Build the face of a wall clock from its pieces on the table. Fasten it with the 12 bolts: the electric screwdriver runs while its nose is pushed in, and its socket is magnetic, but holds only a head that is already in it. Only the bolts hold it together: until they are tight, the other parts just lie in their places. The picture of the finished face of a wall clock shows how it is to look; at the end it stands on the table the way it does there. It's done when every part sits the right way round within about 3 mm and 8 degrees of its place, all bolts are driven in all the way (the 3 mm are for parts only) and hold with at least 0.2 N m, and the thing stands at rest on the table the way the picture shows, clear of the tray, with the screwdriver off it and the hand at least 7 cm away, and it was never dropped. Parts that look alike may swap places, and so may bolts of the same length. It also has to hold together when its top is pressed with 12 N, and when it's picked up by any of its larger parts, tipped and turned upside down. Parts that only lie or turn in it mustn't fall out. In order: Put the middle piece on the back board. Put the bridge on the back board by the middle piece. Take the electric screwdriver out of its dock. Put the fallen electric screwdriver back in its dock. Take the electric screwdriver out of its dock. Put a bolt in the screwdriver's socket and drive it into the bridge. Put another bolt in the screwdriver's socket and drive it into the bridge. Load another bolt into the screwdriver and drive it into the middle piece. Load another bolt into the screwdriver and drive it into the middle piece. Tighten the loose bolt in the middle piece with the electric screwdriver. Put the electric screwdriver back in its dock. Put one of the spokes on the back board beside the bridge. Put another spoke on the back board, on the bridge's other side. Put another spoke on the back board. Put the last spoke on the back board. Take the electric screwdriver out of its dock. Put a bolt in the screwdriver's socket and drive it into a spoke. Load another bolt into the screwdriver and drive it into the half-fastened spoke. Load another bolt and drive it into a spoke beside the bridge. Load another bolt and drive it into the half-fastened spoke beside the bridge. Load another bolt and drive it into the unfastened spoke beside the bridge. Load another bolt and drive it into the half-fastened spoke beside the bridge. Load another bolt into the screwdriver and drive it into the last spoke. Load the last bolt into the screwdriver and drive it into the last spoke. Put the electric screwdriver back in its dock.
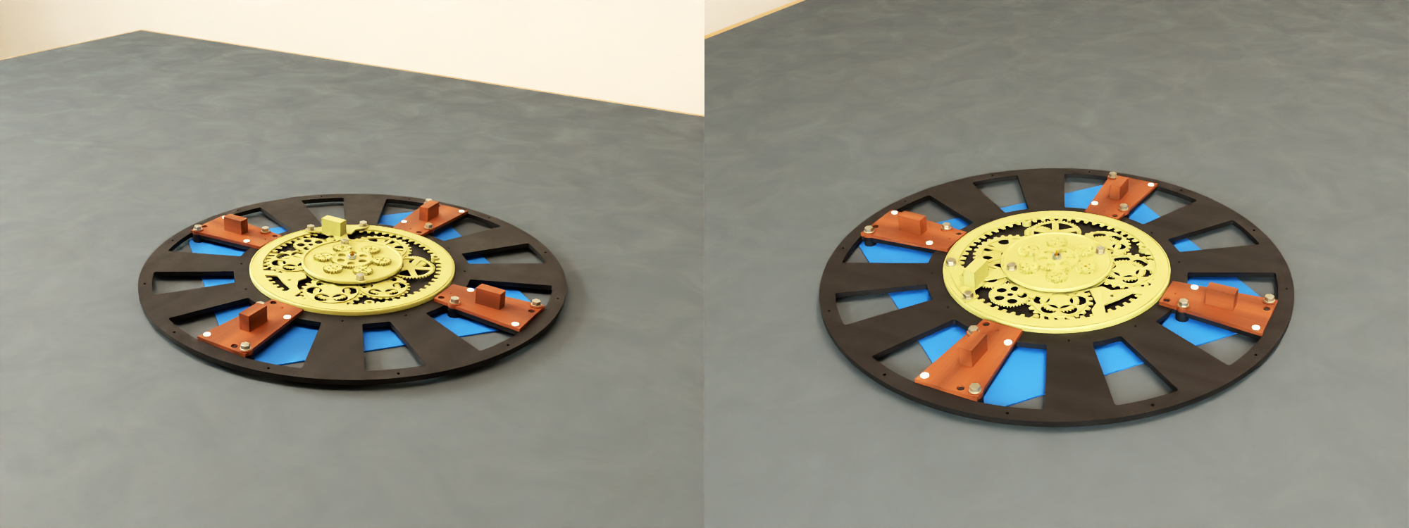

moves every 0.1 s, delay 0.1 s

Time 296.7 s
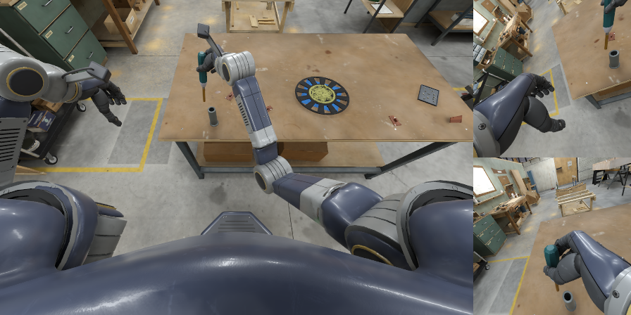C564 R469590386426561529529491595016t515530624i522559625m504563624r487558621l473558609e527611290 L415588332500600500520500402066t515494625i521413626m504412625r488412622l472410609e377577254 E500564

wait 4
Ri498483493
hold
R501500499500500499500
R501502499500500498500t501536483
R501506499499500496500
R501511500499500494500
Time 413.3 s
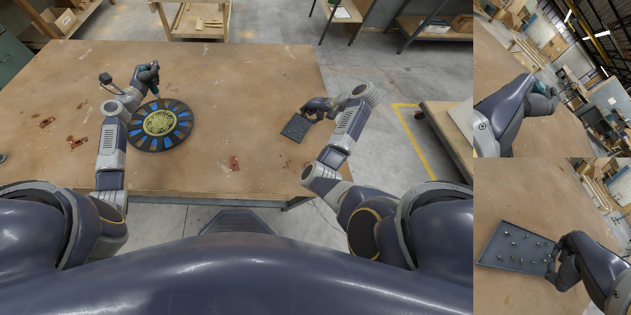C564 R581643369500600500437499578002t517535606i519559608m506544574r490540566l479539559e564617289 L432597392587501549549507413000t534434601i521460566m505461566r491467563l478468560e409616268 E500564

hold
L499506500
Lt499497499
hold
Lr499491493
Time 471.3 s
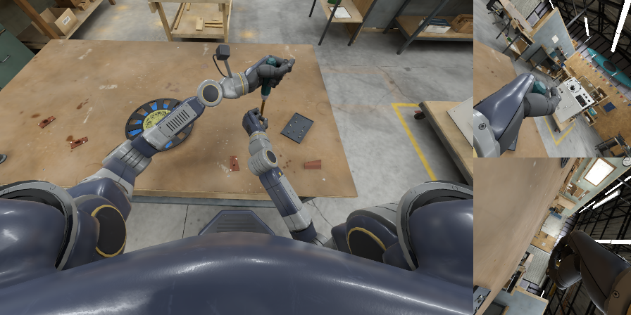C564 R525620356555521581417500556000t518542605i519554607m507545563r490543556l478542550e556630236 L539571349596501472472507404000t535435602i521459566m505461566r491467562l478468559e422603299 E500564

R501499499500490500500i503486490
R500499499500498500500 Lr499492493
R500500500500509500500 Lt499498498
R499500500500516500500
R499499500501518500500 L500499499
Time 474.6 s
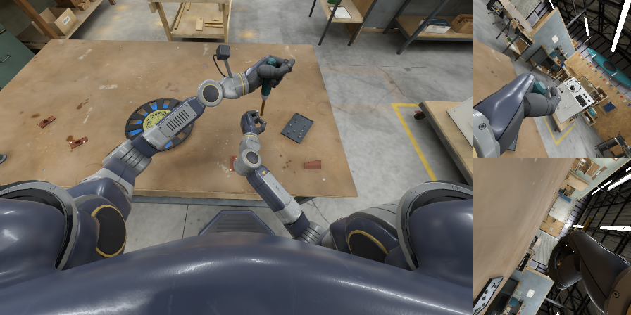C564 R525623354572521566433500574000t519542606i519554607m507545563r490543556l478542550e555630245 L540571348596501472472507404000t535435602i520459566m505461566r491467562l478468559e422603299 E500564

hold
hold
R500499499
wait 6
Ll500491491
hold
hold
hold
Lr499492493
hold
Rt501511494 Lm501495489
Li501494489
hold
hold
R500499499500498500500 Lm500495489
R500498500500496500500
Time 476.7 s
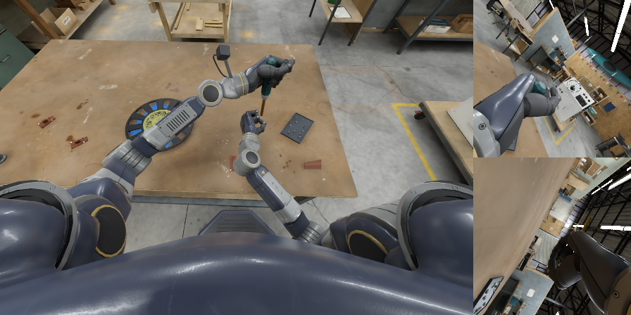C564 R525623354572521566432500574000t519542606i519554607m507545563r490543556l478542550e555630245 L540571348596501472472507404000t535435602i521459566m506461566r491467562l478468560e422603299 E500564

R501497501500493500500
R502496502500490500500
R502496502500489500500 Lt500497499
R501496502501491500500 Lm499495489
R501497501501495500500
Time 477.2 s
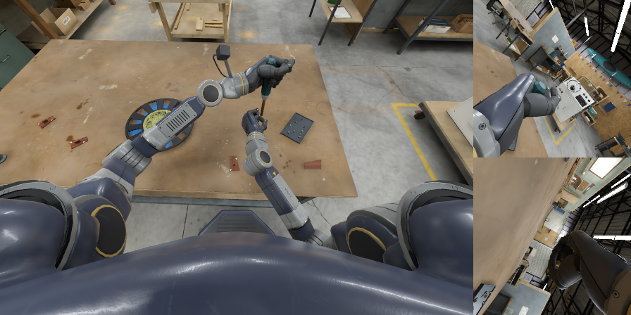C564 R525622356561521576422500562000t519542606i519554607m507545563r490543556l478542550e556630240 L540571348596501472472507404000t535435602i521459566m506461566r491467562l478468560e422603299 E500564

Lt499497498
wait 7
Lt499497497
Lm500495489r499491494
R500499498
R499498498
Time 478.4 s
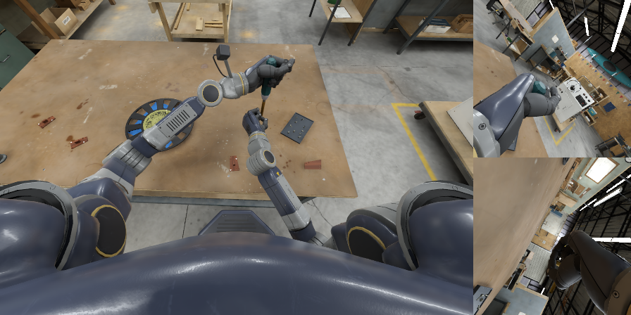C564 R525621356559521578420500560000t519542606i519554607m507545563r490543556l478542550e556630238 L540571348596501472472507404000t535434601i521459566m505461566r491467562l478468560e422603299 E500564

R499498498
R500497498500499500500 Lt499498499
R500497497500498500500i503486488
R500498498500497500500
R500498498500495500500
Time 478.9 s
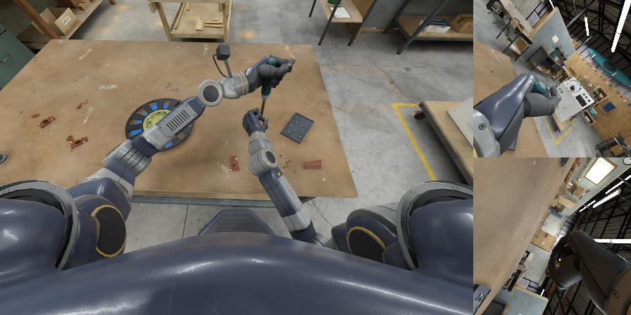C564 R525620355557521579419500558000t518542606i519554607m507545563r490543556l478542550e556630237 L540571348596501472472507404000t535434601i521459566m505461566r491467563l478468560e422603299 E500564

R501498499500493500500
R501499499500490500500 L500499499501500500500
hold
R499499499500504500500 Lr499492493
R498499500500514500500 Lt499498499
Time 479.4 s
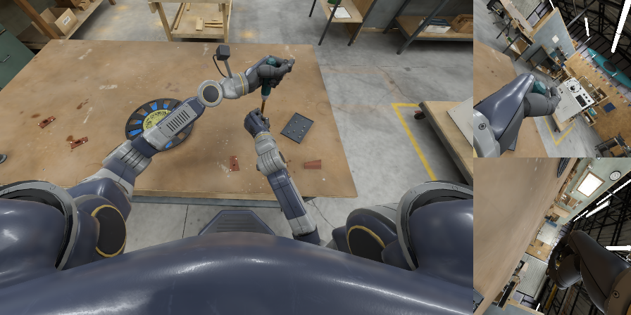C564 R525620356548521585413500549000t518542606i519554607m507545563r490543556l478542550e556629233 L539571349596501472472507404000t535434601i521459566m505461566r491467563l478468560e422603299 E500564

R498499500501518500500
R499498499501513500500 Ll501492490
R500498498500500500500 L500498498
R501498498500492500500
hold
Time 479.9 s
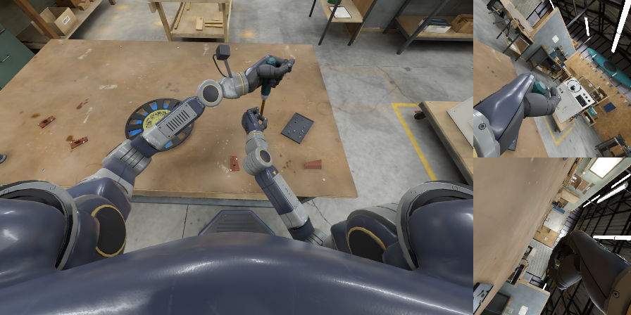C564 R525620355561521577422500562000t518542606i519554607m507545563r490543556l478542550e556630240 L539571348596501472472507404000t535435602i521459566m505461566r491467562l478468559e422603299 E500564

L501499498501500500500
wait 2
Ll500491491
Li500494489
R500500499 Lt499499499
R500500499501499500500
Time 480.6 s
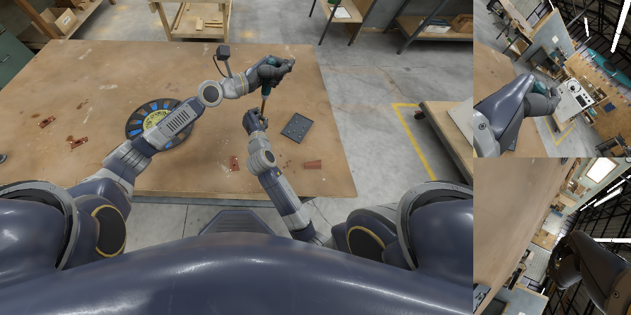C564 R525620356559521578420500560000t518542606i519554607m507545563r490543556l478542550e556630238 L540571348596501472472507404000t535435602i520459566m505461566r491467562l478468559e422603299 E500564

R500501498500498500500 L500499499
hold
R500500499 Lt499498499
Li501494489
Lr500491494
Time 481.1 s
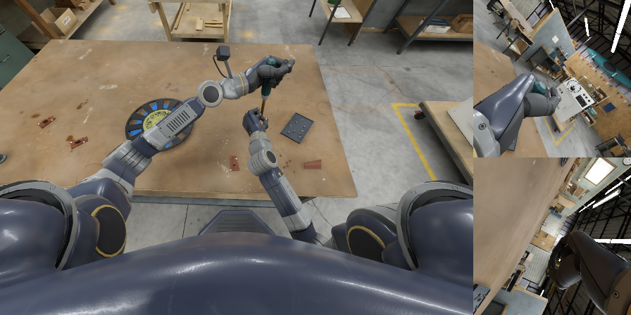C564 R525620356557521579419500559000t518542606i519554607m507545563r490543556l478542550e556630237 L539572349596501472472507404000t534435602i520459566m505461566r491467562l478468559e422603299 E500564

Lm501495489
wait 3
Lm500495489
Lt500499500r499491493
hold
Lt500500499
Lt500500499m499495489
hold
hold
Lr498491494
hold
R500498499
Rt500505498i501493495
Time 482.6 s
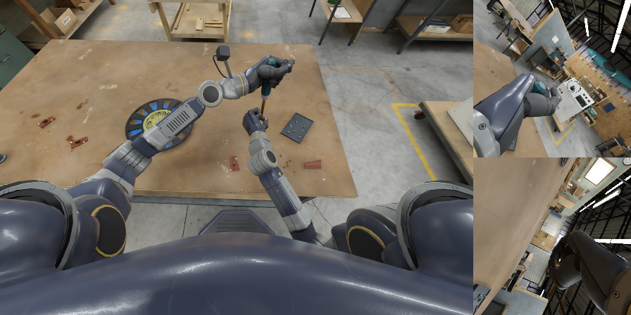C564 R525620356557521579419500559000t518542606i519553607m507545563r490543556l478542550e556630237 L539572349596501472472507404000t535435602i520459566m505461566r490467562l478468559e422604299 E500564

Rt500499500i500501500
Rt500498500i500502500
Rt500497500i500503500
Rt500496500i500504500 Lm500495489r500491493
Rt500492500i499507500m500499505r500498503l500498504 Ll499492491
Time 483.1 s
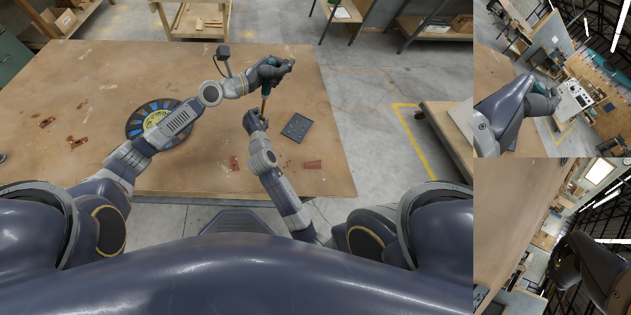C564 R525620356557521579419500559000t518539606i519556607m507545563r490543556l478542550e556630237 L540571348596501472472508404000t535435602i520459566m505461566r490467562l478468559e422603299 E500564

Rm500498507r500499503l500499503
Rt499495501m500498507r500498506l500498505
Rm500500506r500499503
Rm500501504l500500502 Ll500491491
Rm500501503r500500502l501500502
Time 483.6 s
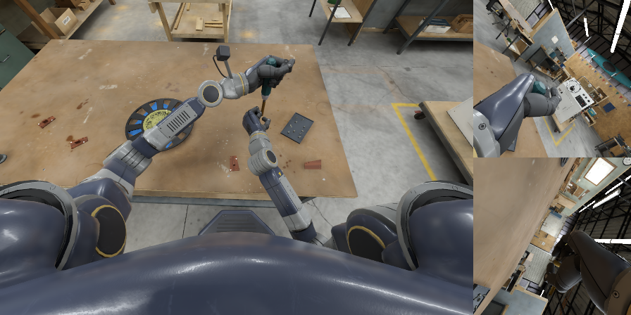C564 R525620356557521579419500559006t518532606i518562607m507543572r490541562l478539556e556630237 L540571348596500472472508404000t535435602i520459566m505461566r491467562l477468559e422604299 E500564

R499500498
R498500496l500500502 Ll501492492
R497501494r500500502l500500502
R499501486 L499498499
R503502477t500501500r500499502 L498496500
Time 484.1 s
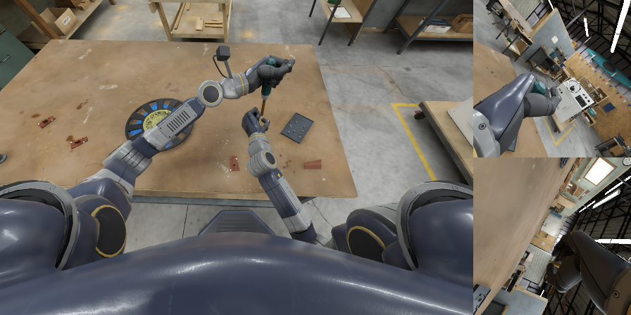C564 R524620354557521579419500559006t517531607i518562607m507543574r490541565l478539559e556630237 L540571348596501472472508404000t535435602i520459566m505461566r491467562l478468560e422604299 E500564

R512502479497502504500t500502499i500499500 L492494503500499501500r499491493l499490490
R523502490493505510500t501507497i501494498m500500498r500500499l500500499 L483494506500497501500
R531502504489508515500t501512494i502489495m500500497r500500497l500500497 L471498511500494501500e483501490
R534503515486509519500t502514493i503487493m500500497l501500497 L461504514500491501500e479505482
R535502520485509520500t501510496i501492496m500500497r500500497 L455507515500489501500m501495489e479508476
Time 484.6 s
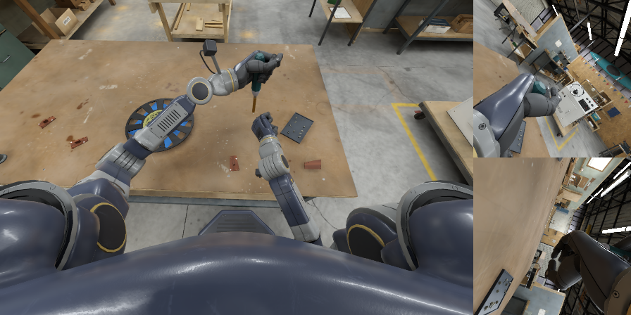C564 R537623350558545568426493567000t518541602i520553603m507543571r490540563l479539557e555629233 L527571354598501481481507402000t535435602i520459566m505461566r491467562l478468559e416604294 E500564

R536502519485509521500t501505498i500496499m500500497r500500497l501501498 L454508514501489500500e481510474
R536503519485510521500t499493503i499506504m499500504r500500502l500500502 L455508513501489500500i501494489
R535504519485510521500i499506504m499501504r500500505l500499504 L456508512500489501500
R534505519485509521500t499494503m500501503r499501504 L456507513500489501500r498491494e488507477
R533506519485509520500m500500502r499500502 L456507514500489501500m500495489l500490490
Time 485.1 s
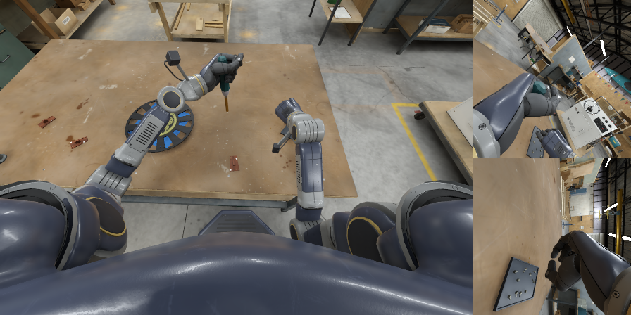C564 R555626359545578544442489580000t518536605i519558607m506544573r491540565l479539559e554630251 L505575362600501500500507400000t535435602i521459566m506461566r491467562l478468559e409609282 E500564

R532506520485510520500t500499501e513489547 L456507514500489501500
R532507520485510521500 L455507514500489501500
R532511518486509520500 L455508515500489501500e496504483
R530515516487508518500 L456509515500489501500m499495489r499491493
R526519512489507514500 L456508514500489501500e497503487
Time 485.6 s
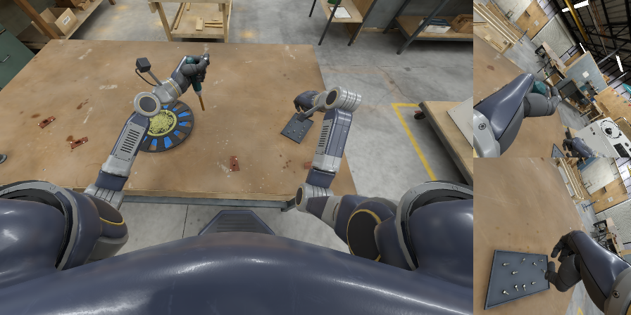C564 R571633369516598513460495592001t517535607i519559608m506544575r490540566l479539560e560625275 L480580371598501522521507403000t535435602i521459566m506461566r490467562l478468559e406613270 E500564

R522523508492506511500 L455508514500489501500
R516521504495504507500 L455507514500489500500r500491494e497501491
R510515502498502504500 L455507514500488500500
R506508501499501502500 L456509514499489501500
L458512513499490501500
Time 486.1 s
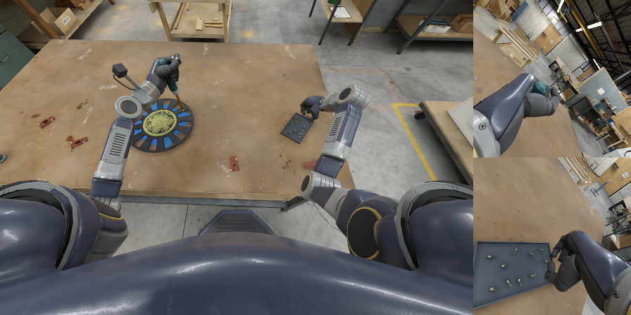C564 R580643372500600500468500595001t517535607i519559608m506544575r490540566l479539560e564620282 L452586382590502544543507410000t535435602i521459566m505461566r491467562l478468559e405615263 E500564

L466514511500492501500
L478517507i501494490e505504500
L489515503
L494510501
L497505500499500500500m500494489
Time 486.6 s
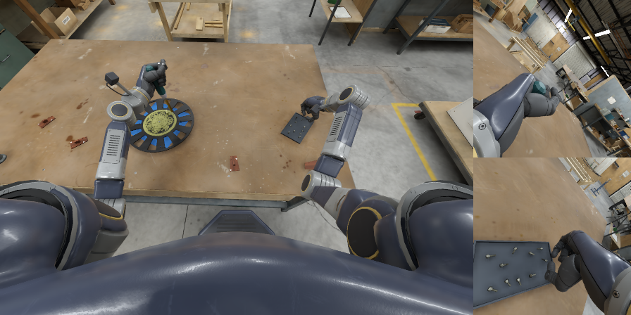C564 R580643372500600500468500595001t517535607i519559608m506544575r490540566l479539560e564620282 L441593386587502550549507413000t535435602i521459566m505461566r491467562l478468559e408617262 E500564

hold
Lr499492493
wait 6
Li500494490
hold
hold
Ll500490491
Lr499491494
hold
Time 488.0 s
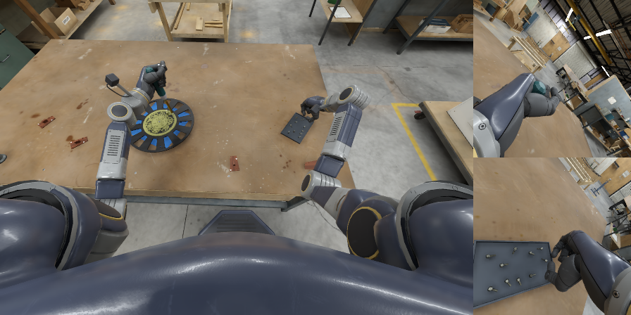C564 R580643372500600500468500595001t517535607i519559608m506544575r490540566l479539560e564620282 L440594386587502550549506413000t535435602i520459566m505461566r491467562l478468559e409618263 E500564

hold
Lm501495489
hold
hold
hold
hold
Li501494490m500495489
hold
hold
Ll499490490
Lm499495489
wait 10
Lm500494489
Ll500490490
hold
hold
hold
hold
hold
Lr498492493
hold
hold
hold
Lm501494489r499491494
hold
Lr500491494
hold
hold
Lm500495489
hold
L500499500
Lm499494489
L500500500
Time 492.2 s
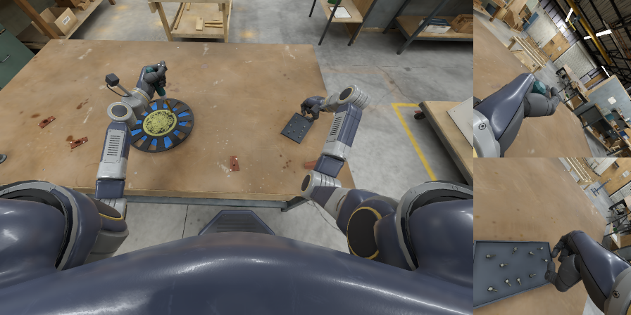C564 R580643372500600500468500595001t517535607i519559608m506544575r490540566l479539560e564620282 L440594386587502550549506413000t535435602i520459566m506461566r491467562l478468559e409618263 E500564

L501501499
L501502499i501494489
L500503499
L500503499
L500502499
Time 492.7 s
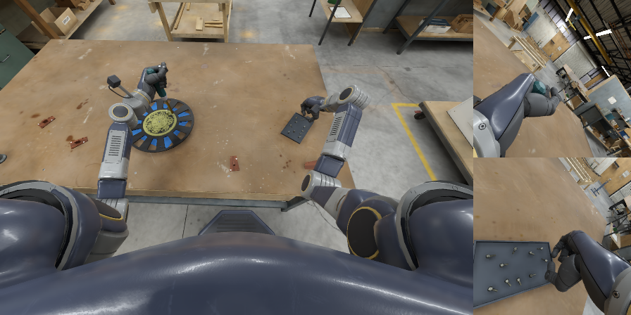C564 R580643372500600500468500595001t517535607i519559608m506544575r490540566l479539560e564620282 L440596386587502550549506413000t535435602i521459566m505461566r491467562l478468559e410618263 E500564

L500501498
L500501498
hold
Lr499492493
L500499499
Lm500494489
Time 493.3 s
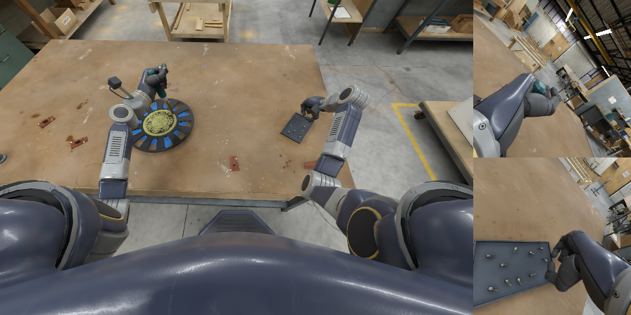C564 R580643372500600500468500595001t517535607i519559608m506544575r490540566l479539560e564620283 L440597386587502550549506413000t535435602i521460566m505461566r491467562l478468559e410618263 E500564

hold
hold
hold
hold
hold
hold
hold
Li500494490
Lr499491494l499490491
hold
hold
hold
hold
hold
Li501494490
Ll500490490
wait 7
Lm501495489
L500502499
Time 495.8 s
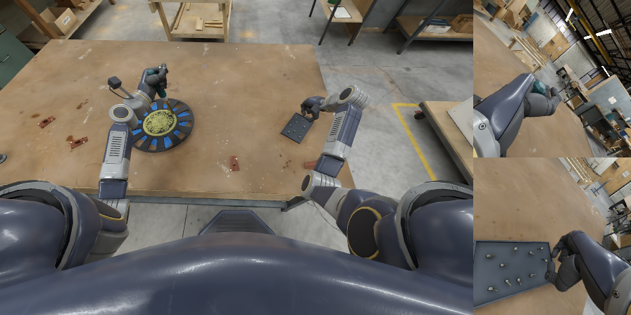C564 R580643372500600500468500595001t517535607i519559608m506544575r490540566l479539560e564620282 L440596386587502550549506413000t535435602i520459566m505461566r491467562l478468559e410618262 E500564

L500506499
L500508499
L500508500
L500507500m500495489
L499507500
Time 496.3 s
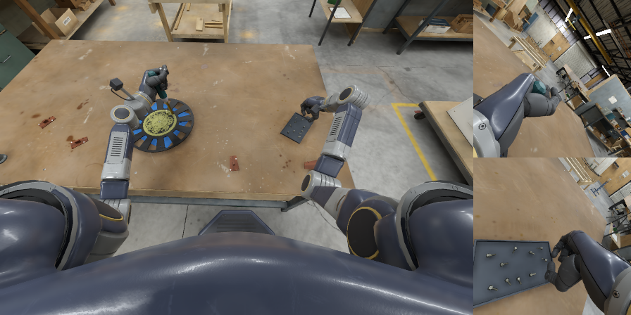C564 R579643373500600500468500595001t517535607i519559608m506544575r490540566l479539560e564620283 L440598387587503550549507413000t535435602i520459566m506461566r491467562l478468559e411619263 E500564

L499507500m499495489
hold
hold
hold
hold
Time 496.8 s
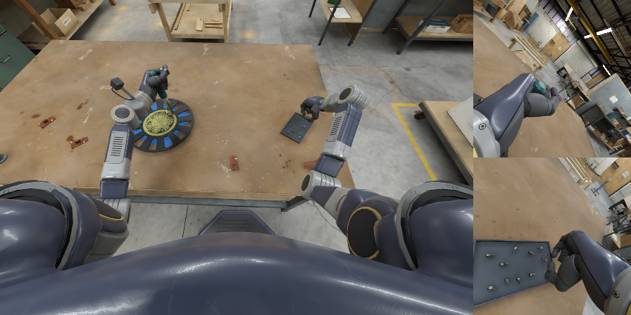C564 R579643373500600500468500595001t517535607i519559608m506544575r490540566l479539560e564620283 L440598387587503550549506413000t535435602i520459566m505461566r491467562l478468559e410619263 E500564

Ll500491490
L498506499
hold
hold
hold
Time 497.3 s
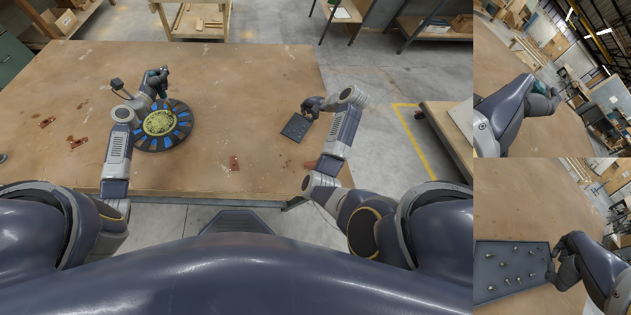C564 R579643373500600500468500595001t517535607i519559608m506544575r490540566l479539560e564620283 L440598387587503550549506413000t535435602i520459566m505461566r491467562l478468559e410619263 E500564

Lr498492493
hold
hold
hold
hold
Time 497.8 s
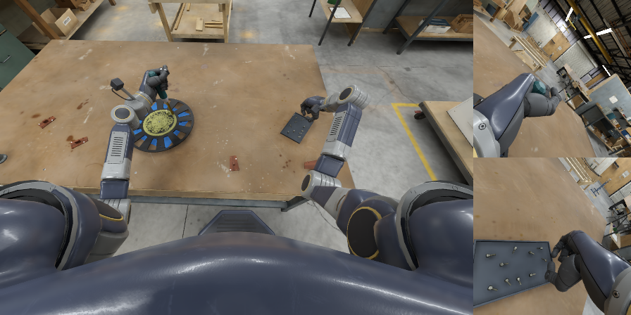C564 R579643373500600500468500595001t517535607i519559608m506544575r490540566l479539560e564620283 L440598387587503550549506413000t535435602i520459566m505461566r490467562l478468559e410619263 E500564

Lr499491494
hold
hold
hold
Ll500490491
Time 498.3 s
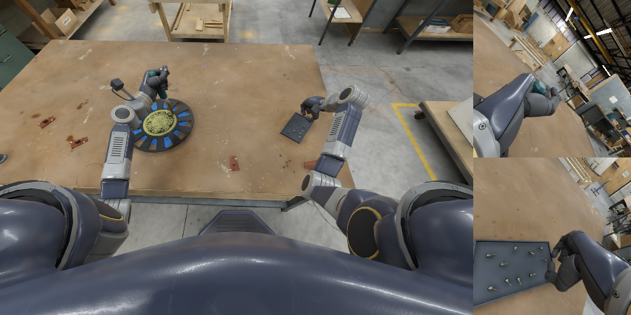C564 R579643373500600500468500595001t517535607i519559608m506544575r490540566l479539560e564620283 L440598387587503550549506413000t535435602i520459566m505461566r490467562l478468559e411619263 E500564

hold
Lr499491493
Ll500492491
hold
hold
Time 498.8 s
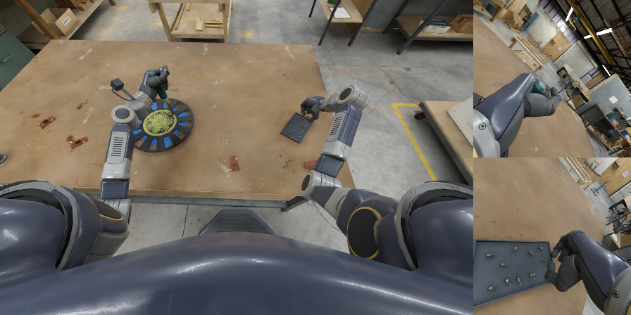C564 R579643373500600500468500595001t517535607i519559608m506544575r490540566l479539560e564620283 L440599387587503550549506413000t535435602i520459566m505461566r490467562l478468559e411619263 E500564

hold
hold
Lr500491494
L499504499
hold
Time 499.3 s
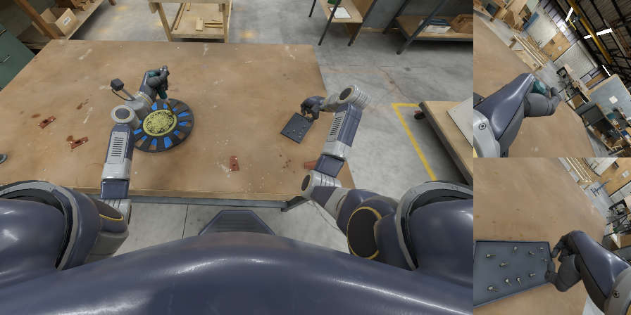C564 R579643372500600500468500595001t517535607i519559608m506544575r490540566l479539560e564620283 L440599387587503550549506413000t535435602i520459566m505461566r491467562l478468559e411619263 E500564

hold
hold
Lr499492493
hold
hold
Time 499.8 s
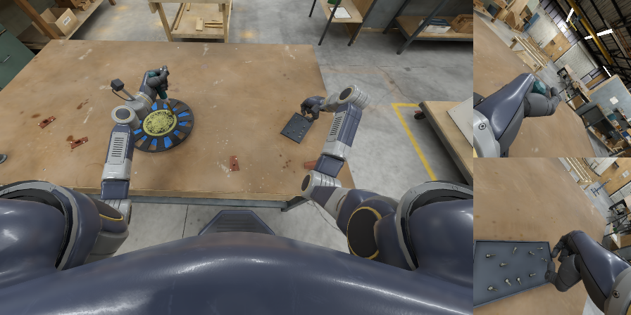C564 R579643372500600500468500595001t517535607i519559608m506544575r490540566l479539560e564620283 L440599387586503550550506414000t535435602i521459566m505461567r491466563l478468560e411619263 E500564

Lt499499500r498492493
hold
hold
hold
Li500495489
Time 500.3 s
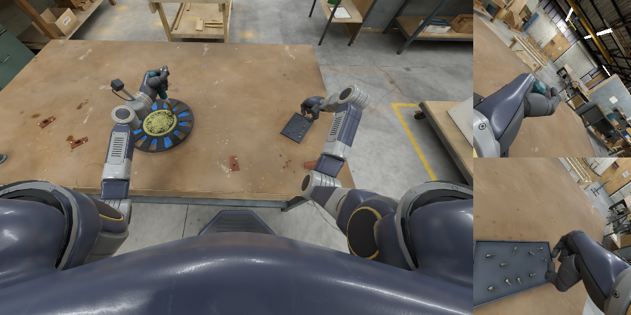C564 R579643372500600500468500595001t517535607i519559608m506544575r490540566l479539560e564620283 L440599387587503550550506413000t535435602i520459566m505461566r490467562l478468559e411619263 E500564

hold
Lt499498499
hold
Lr499492493
hold
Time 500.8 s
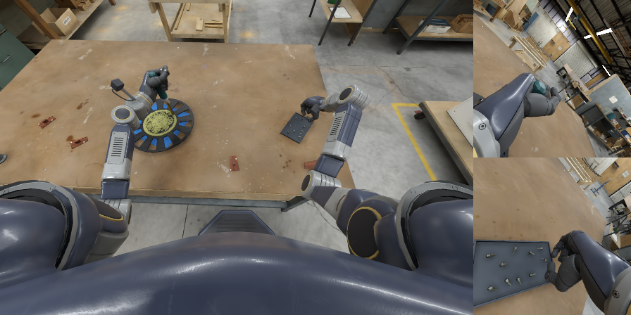C564 R579643372500600500468500595001t517535607i519559608m506544575r490540566l479539560e564620283 L440599387587503550549506413000t535435602i520459566m505461566r490467562l478468559e411619263 E500564

Ll500492490
hold
Li501495489
hold
hold
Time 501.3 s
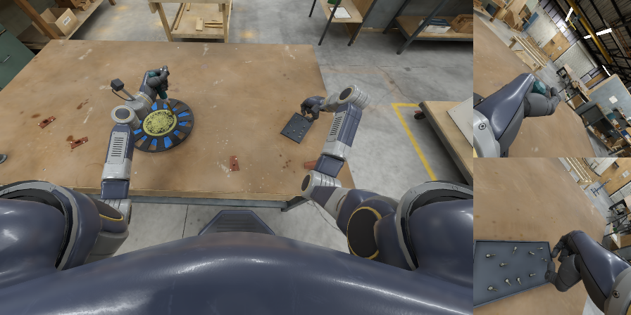C564 R579643372500600500468500595001t517535607i519559608m506544575r490540566l479539560e564620283 L440599387587503550549506413000t535435602i520459566m505461566r490467562l478468559e411619263 E500564

Lr500491493
hold
Lt499498498m500495488
hold
Lr499491494
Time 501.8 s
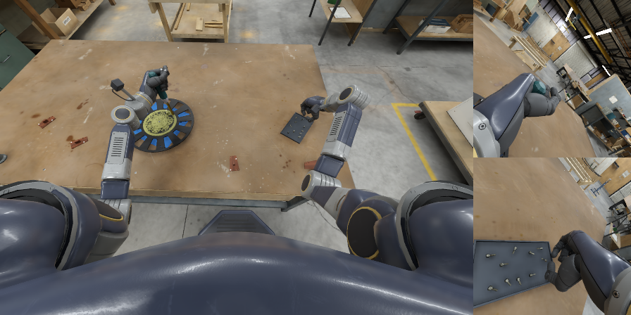C564 R579643372500600500468500595001t517535607i519559608m506544575r490540566l479539560e564620283 L440599387587503550549506413000t534435602i521459566m505461566r491467562l478468559e411619263 E500564

hold
hold
hold
Lr498492493
Ll500491491
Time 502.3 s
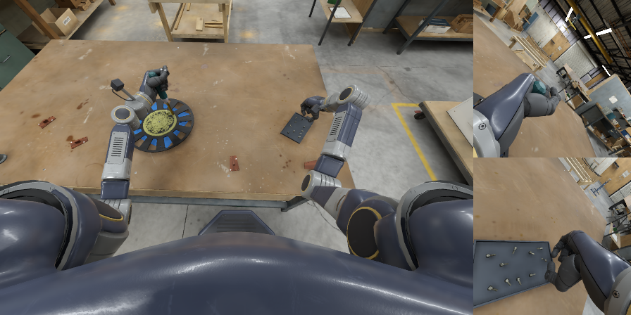C564 R579643372500600500468500595001t517535607i519559608m506544575r490540566l479539560e564620283 L440599387587503550549506413000t534435601i521459566m506461566r491467562l478468559e411619263 E500564

Lt499498500
hold
Lr499491494
hold
hold
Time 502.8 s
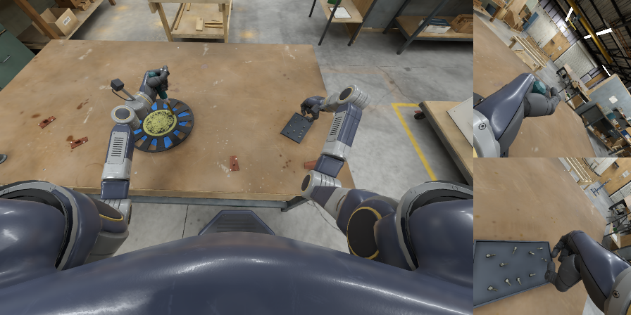C564 R579643372500600500468500595001t517535607i519559608m506544575r490540566l479539560e564620283 L440599387587503550549506413000t534435603i521459566m506461566r491467562l478468559e411619263 E500564

Lt499498498
hold
hold
hold
hold
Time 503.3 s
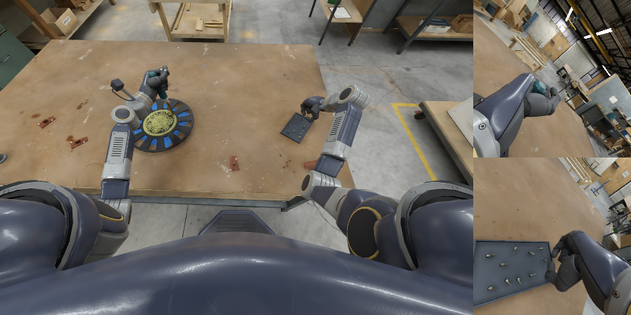C564 R579643372500600500468500595001t517535607i519559608m506544575r490540566l479539560e564620283 L440599387587503550549506413000t534435602i521459566m506461566r491467562l478468559e411619263 E500564

Li500495488
hold
L499501499t499498498
L500499499500500500500
L505500500500500503500l501491491
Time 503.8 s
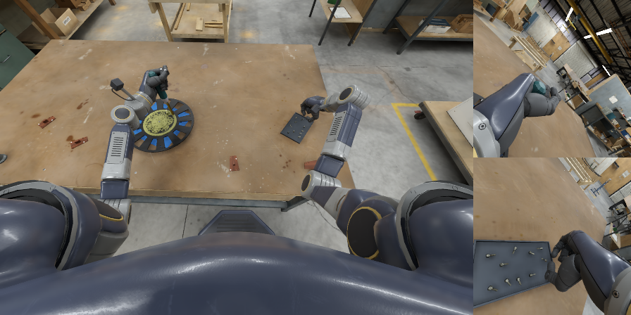C564 R579643372500600500468500595001t517535607i519559608m506544575r490540566l479539560e564620283 L440598387587503550549506413000t534435602i520459566m506461566r491467562l478468559e411619263 E500564

L512502500499500508500
L520505501498500513500
L525509502498500517500
L527512502498500518500m499495489
L527513502498500518500l500492491
